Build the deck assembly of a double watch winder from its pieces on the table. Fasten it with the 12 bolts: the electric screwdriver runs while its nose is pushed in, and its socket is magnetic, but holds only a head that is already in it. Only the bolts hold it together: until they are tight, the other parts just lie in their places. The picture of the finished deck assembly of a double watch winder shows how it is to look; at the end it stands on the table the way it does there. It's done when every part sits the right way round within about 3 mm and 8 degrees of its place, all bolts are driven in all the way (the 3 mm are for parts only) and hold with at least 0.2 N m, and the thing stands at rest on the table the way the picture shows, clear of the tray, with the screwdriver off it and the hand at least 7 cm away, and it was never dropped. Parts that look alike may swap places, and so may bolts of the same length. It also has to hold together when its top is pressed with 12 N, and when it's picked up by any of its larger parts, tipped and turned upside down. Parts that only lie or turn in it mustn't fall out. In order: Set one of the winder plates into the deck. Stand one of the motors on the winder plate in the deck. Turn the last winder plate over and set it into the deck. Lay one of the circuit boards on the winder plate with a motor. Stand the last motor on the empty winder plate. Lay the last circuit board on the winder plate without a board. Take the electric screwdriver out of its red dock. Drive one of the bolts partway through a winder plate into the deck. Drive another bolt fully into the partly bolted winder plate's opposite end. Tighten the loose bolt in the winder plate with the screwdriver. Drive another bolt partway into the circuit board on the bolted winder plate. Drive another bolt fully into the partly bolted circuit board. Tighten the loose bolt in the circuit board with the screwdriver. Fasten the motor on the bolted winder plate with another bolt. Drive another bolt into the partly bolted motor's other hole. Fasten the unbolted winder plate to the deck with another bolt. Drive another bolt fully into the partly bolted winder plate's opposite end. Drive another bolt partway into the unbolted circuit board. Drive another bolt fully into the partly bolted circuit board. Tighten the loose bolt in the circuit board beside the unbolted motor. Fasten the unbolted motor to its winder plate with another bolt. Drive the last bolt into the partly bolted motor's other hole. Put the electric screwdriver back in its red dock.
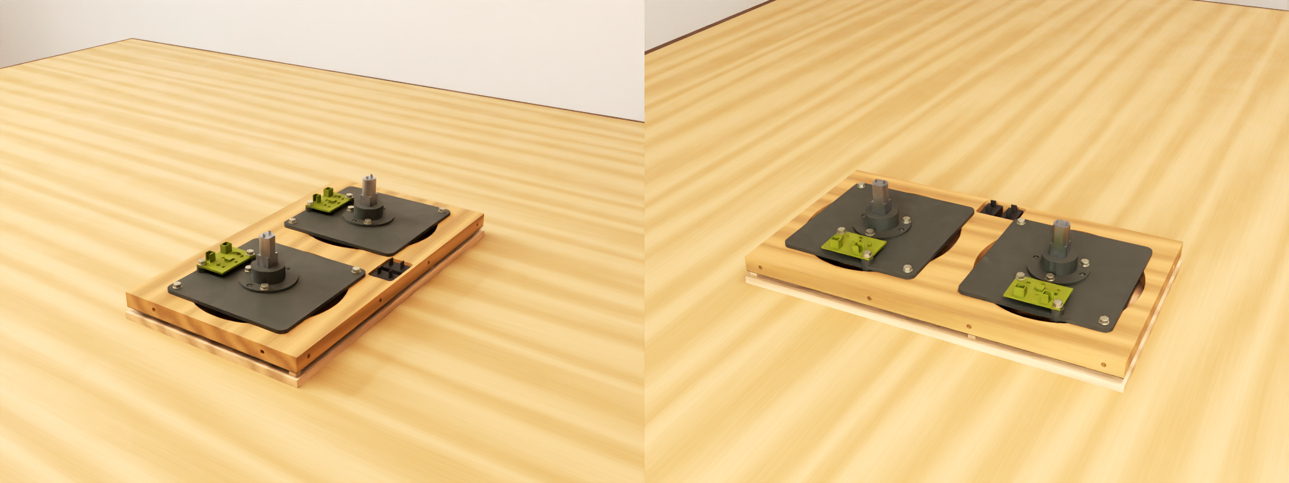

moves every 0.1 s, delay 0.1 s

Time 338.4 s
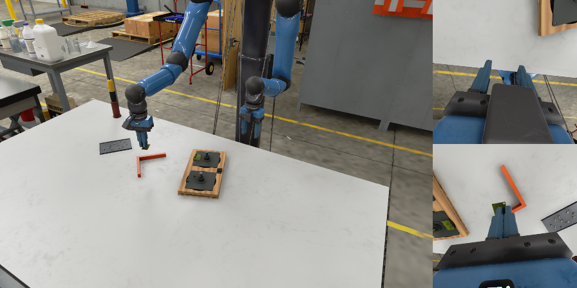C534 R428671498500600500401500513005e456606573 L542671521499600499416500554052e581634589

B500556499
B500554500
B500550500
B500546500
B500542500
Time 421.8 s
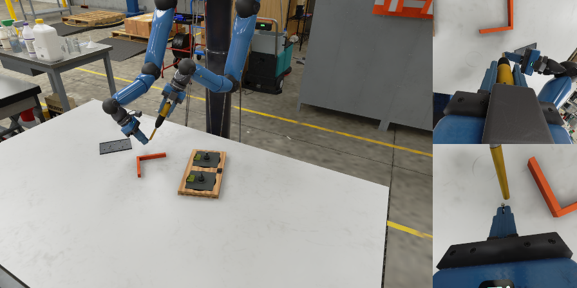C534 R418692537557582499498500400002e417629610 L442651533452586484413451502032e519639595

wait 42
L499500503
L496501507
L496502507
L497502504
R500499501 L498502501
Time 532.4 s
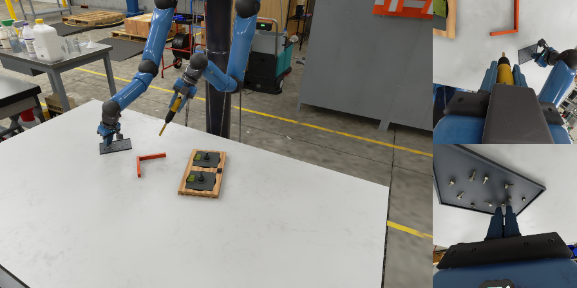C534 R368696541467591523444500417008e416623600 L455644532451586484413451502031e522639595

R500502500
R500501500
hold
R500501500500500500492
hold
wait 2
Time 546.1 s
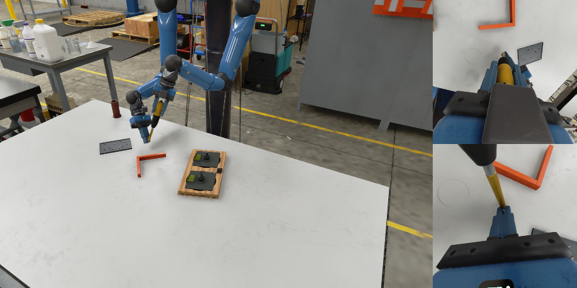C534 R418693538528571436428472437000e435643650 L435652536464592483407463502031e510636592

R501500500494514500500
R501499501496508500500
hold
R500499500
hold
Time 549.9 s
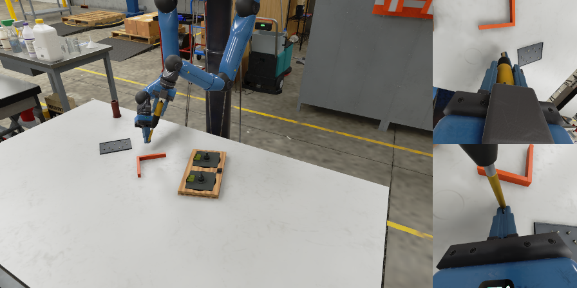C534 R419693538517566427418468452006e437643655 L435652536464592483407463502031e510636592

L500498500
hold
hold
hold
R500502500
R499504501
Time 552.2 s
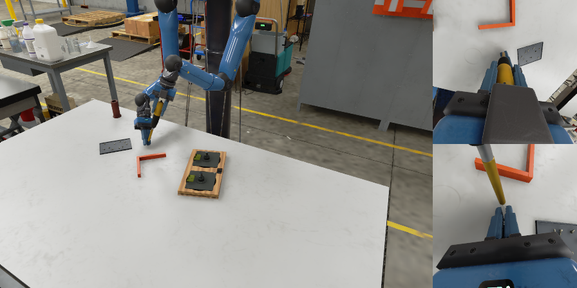C534 R417696538517566427418468452007e437643654 L435652536464592484407463502031e510636591

hold
hold
hold
hold
hold
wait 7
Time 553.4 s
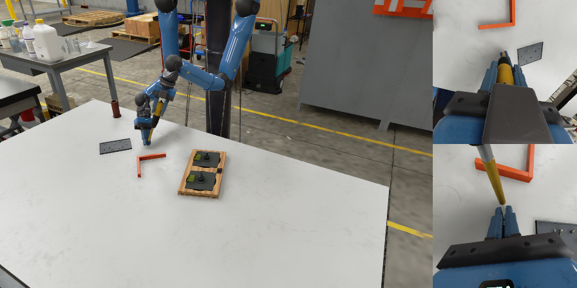C534 R417696538517566427418468452007e437643654 L435652536464592484407463502031e510636591

hold
hold
hold
hold
hold
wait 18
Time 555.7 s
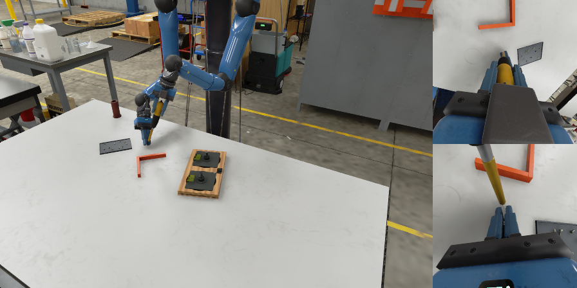C534 R417696538517566427418468452007e437643654 L435652536464592484407463502031e510636591

hold
hold
hold
hold
hold
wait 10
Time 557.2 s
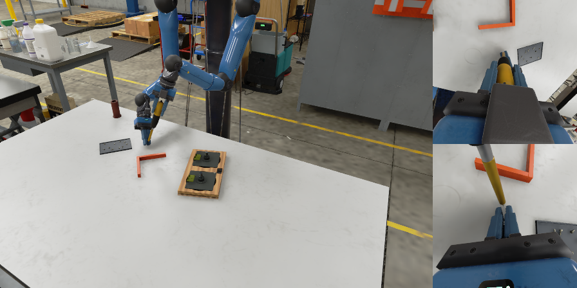C534 R417696538517566427418468452007e437643654 L435652536464592484407463502031e510636591

hold
hold
hold
hold
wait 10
R500498502 L502497500
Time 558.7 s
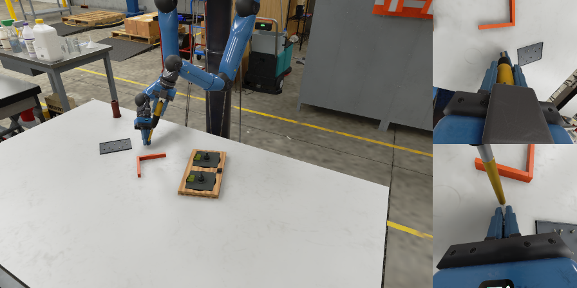C534 R418696538517566427418468452007e437643654 L435652536464592484407463502031e510636591

R498491509 L506488497
R497483514 L512481491500500499500
R502477507500500499500 L517486476500500496500
R510475494501499498500 L521494462500499495500
R522485480502498497500 L522498455500499494500
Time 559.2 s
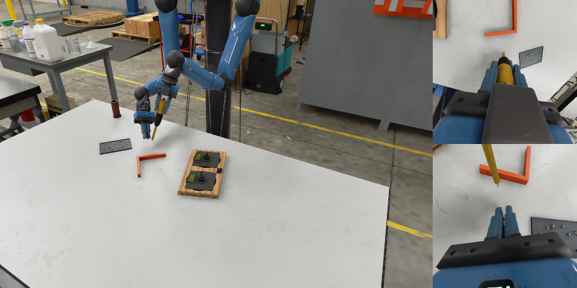C534 R418688542518566427418469452007e438642658 L441646528467593484406467502031e509634587

R532496471502498496500 L522498453500499494500
R536500467502498495500 L522497452500498494500
R537499467503497495500 L522497454500498494500
R538499468503497495500 L522497456499499493500
R537499468502497494500 L521497457499499493500
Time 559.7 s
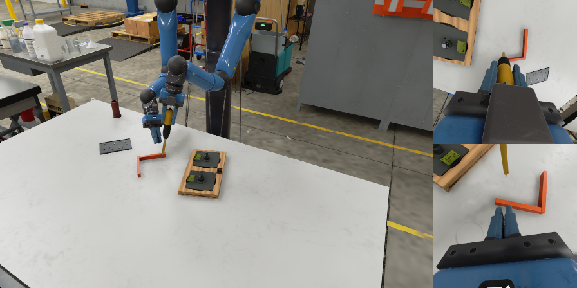C534 R438686523527568432418479446007e434642642 L454646500481597484402480499031e506625569

R536499467502497494500 L521497456500499494500
R536499466502498495500 L522497454500499494500
R536499467502498495500 L521497453500499494500
R537498468503497495500 L520497454499499494500
R537499468503497495500 L519496459499499495500
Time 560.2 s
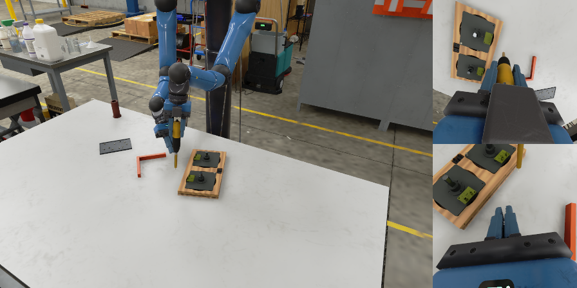C534 R459685505537568437419490442007e436637622 L466646474493598484400492497031e505611552

R536499469502497495500 L517496464499499495500
R535499470502498495500 L512496473500499496500
R531499473502498495500 L508497481500500497500
R522501481 L505497488
R512504489501499498500 L504498492499500499500
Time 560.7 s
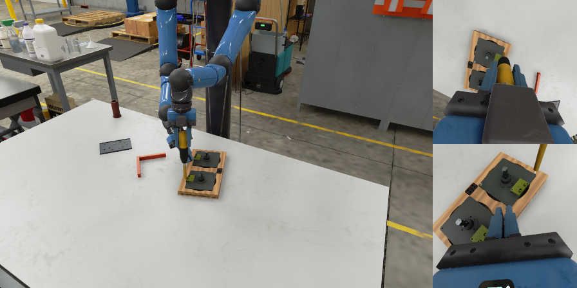C534 R476686489545567441421499438007e441626601 L473645460500599484400499496031e505599543

R505503496 L502500496
L500502498
L500503500
L500503501
L500502500
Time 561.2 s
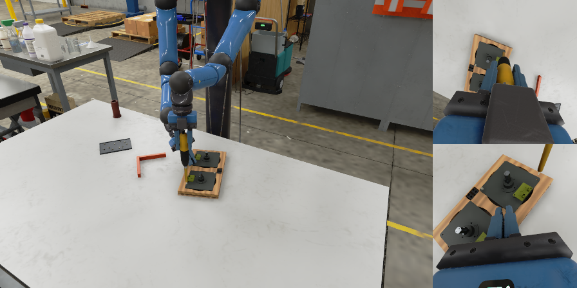C534 R477687488546567442422500438007e442625599 L473647459500599483400500496031e505597542

L500501500
hold
hold
hold
hold
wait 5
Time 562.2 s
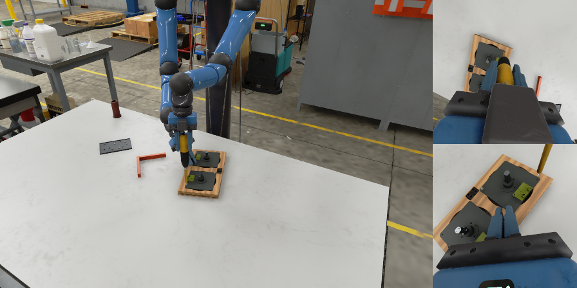C534 R477687488546567442422500438007e442625599 L473647458500599483400500496031e505597542

hold
hold
R500499500
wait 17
L500499501
L500501501
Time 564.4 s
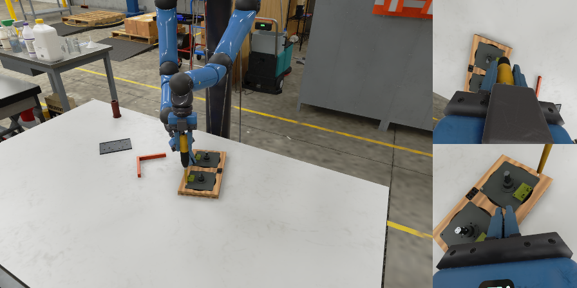C534 R477687488546567442422500438007e442625599 L473647458500599483400500496031e505597542

L500503501
L500503501
L500502501
hold
L500500500
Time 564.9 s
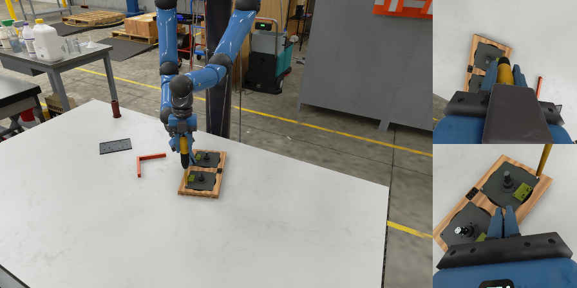C534 R477687488546567442422500438007e442625599 L473650459500599483400500496031e505598542

L500500500
L500500501
L500500501
L500500500
L500500500
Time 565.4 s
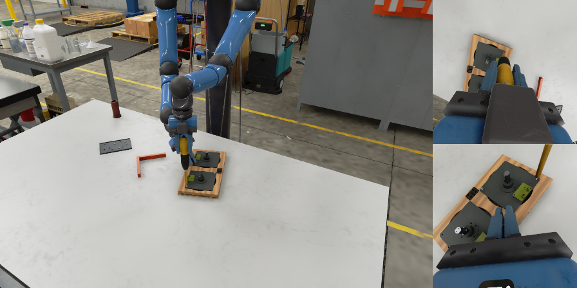C534 R477687488546567442422500438007e442625599 L473650459500599483400500496031e505598542

L500500501
hold
hold
hold
hold
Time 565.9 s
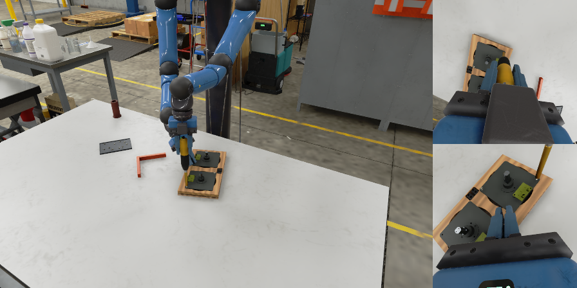C534 R477687488546567442422500438007e442625599 L473651459500599483400500496031e505598542

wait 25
L500499501
L500500501
L500501501
L500501500
hold
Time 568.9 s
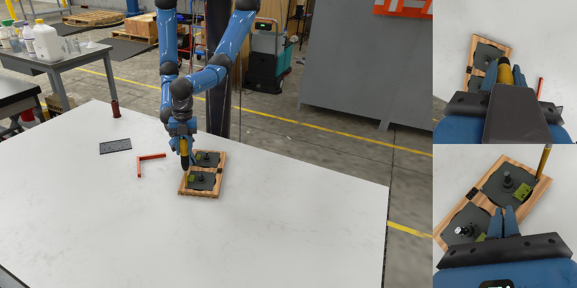C534 R477687488546567442422500438007e442625599 L473652459500599483400500496031e505598542

hold
hold
hold
hold
hold
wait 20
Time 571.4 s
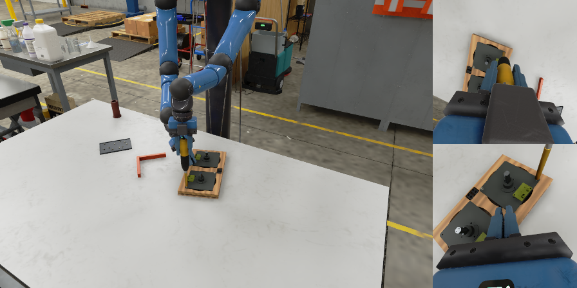C534 R477687488546567442422500438007e442625599 L473652459500599483400500496031e505598542

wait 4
R500501501 L500500501
R500506501 L500501501
R500511500 L500503501
R500509499 L500504501
R501506499 L500505500
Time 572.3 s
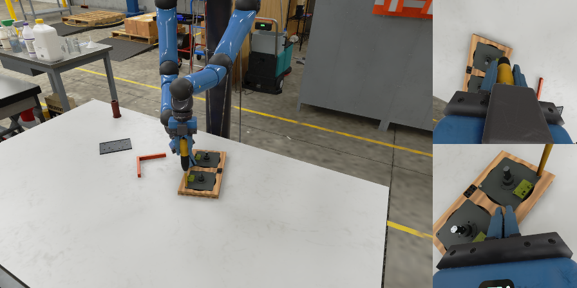C534 R477690488546567442422500438007e442624598 L473652459500599483400500496031e505598542

R501506500 L500505500
R501505500
hold
hold
L500505500
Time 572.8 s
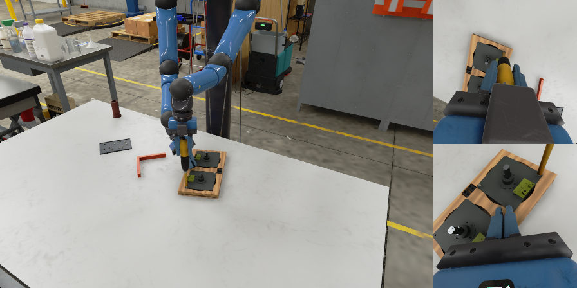C534 R478691488546566441422500438007e442622596 L473652459500598483400500496031e505598542

hold
hold
hold
hold
L500505500
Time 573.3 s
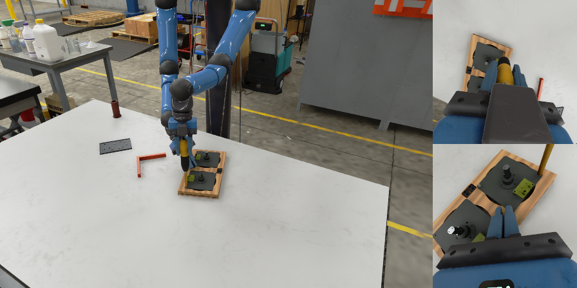C534 R478691488546566441422500438007e442623596 L473653459500598483400500496031e505598542

hold
hold
hold
hold
hold
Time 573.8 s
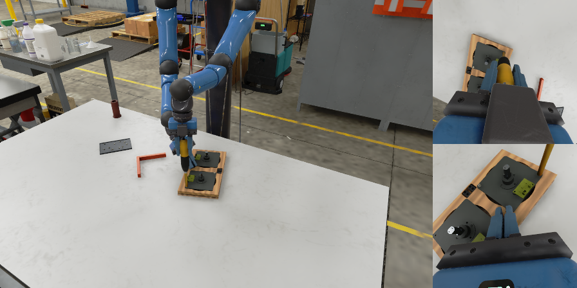C534 R478691488546566441422500438007e442623596 L473653459500598483400500496031e505598542

L500504499
hold
L500504500
hold
L501505500
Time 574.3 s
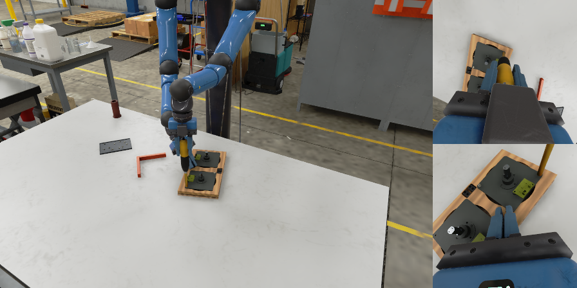C534 R478691488546566441422500438008e442623596 L473653459500599483400500496031e505598542

hold
L500505500
hold
hold
hold
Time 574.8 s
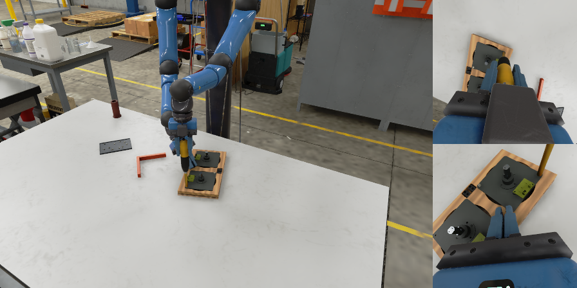C534 R478691488546566441422500438007e442623596 L473653459500598483400500496031e505598542

hold
hold
hold
L500505500
hold
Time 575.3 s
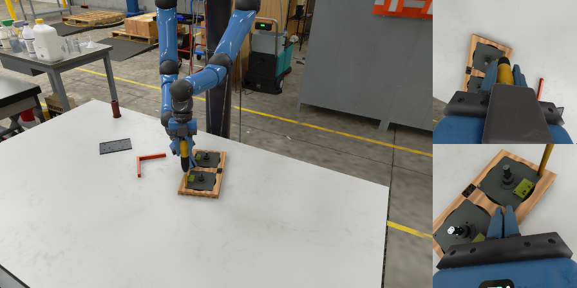C534 R478691488546566441422500438007e442623596 L473653459500599483400500496031e505598542

hold
hold
hold
hold
hold
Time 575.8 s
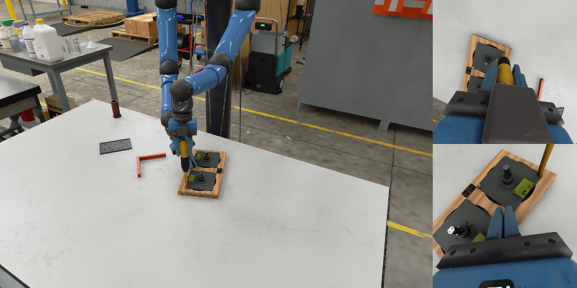C534 R478691488546566441422500438007e442623596 L473653459500599483400500496031e505598542

hold
hold
hold
hold
hold
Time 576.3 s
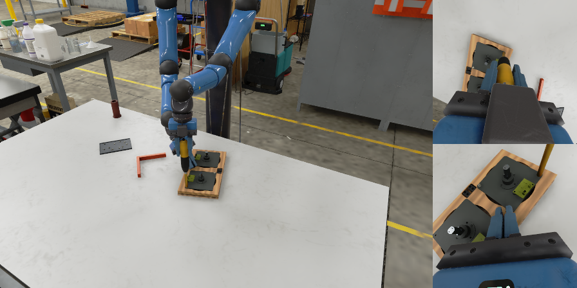C534 R478691488546566441422500438008e442623596 L473653459500599483400500496031e505598542

hold
hold
hold
hold
L500503500
